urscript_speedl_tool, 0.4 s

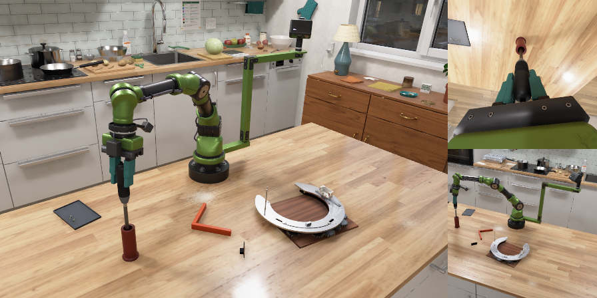R -254 489 844, -6 99 -15, 92 0 -38, 31. Camera 747, 1 42 91, 100 -3 0

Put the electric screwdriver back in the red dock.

speedl(in_tool([0.010, 0.002, 0.056, -0.01, 0.01, -0.02]), a=5)
rq_move(255)
